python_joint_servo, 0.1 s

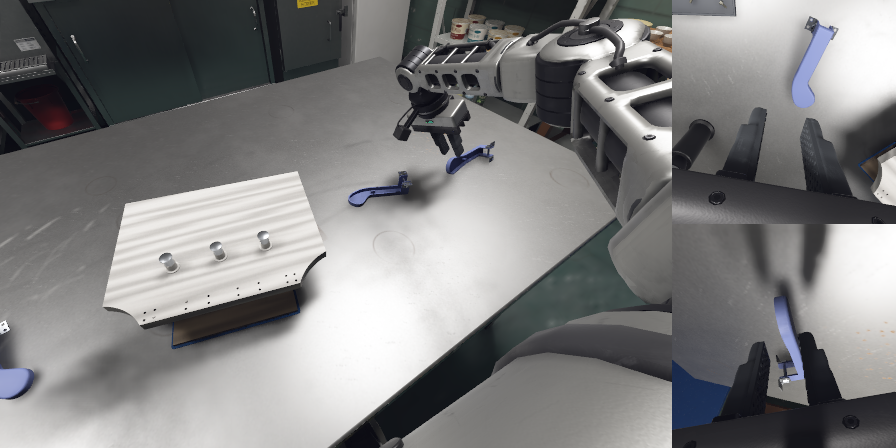R joints 89 45 -115 48 77 -86 -101, 501 -541 822, -22 -50 -84, 91 19 -36, 26. L joints 121 65 -116 100 -77 90 56, 429 350 959, 0 0 -100, 42 -91 0, 30. Torso joints 344. Base. Head -28 48. Camera 109 -37 1215, 59 -31 -74, -47 -88 0
right.servo_j([1.552, 0.782, -2.002, 0.836, 1.348, -1.503, -1.757])
right.gripper.move(0.026)
left.servo_j([2.114, 1.141, -2.032, 1.749, -1.351, 1.574, 0.984])
left.gripper.move(0.030)
torso.move(0.344)
base.move(0.000, 0.000, 0.000)
head.move(-0.489, 0.838)

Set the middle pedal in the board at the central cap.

right.servo_j([1.518, 0.768, -1.996, 0.787, 1.348, -1.469, -1.784])
head.move(-0.486, 0.838)
